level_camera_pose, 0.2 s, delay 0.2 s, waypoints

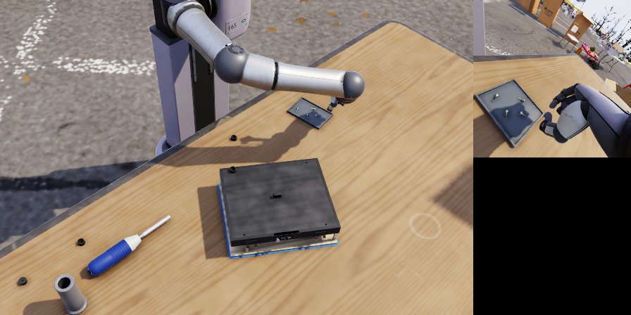R 284 976 1016, -24 97 8, 48 5 87, 4, tips 15 28 91, 15 51 91, 5 37 62, -8 34 56. Base. Camera 1788, 1 77 64, 100 -1 0
R571744504476597508548505587004t500500500i500500500m500500500r500500500 B500500500

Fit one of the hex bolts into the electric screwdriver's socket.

R567749504470595506531504595005
